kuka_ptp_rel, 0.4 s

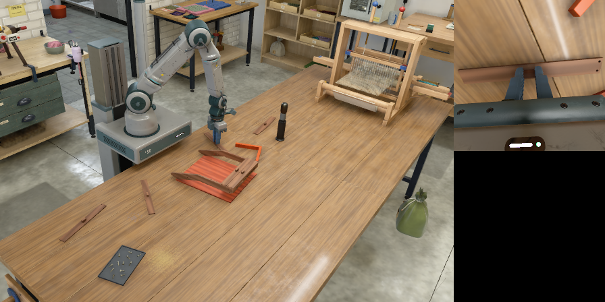R joints -44 37 14 133 -37 14 21, 264 296 782, 1 0 -100, 94 -34 1, 17. Torso joints 505. Base. Camera 1355 -1029 1863, -51 66 -55, 77 63 4

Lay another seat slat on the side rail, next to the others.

PTP_REL {A1 1.41, A2 -1.33, A3 1.57, A4 0.25, A5 0.89, A6 1.39, A7 -0.97}
GRIP(0.0)
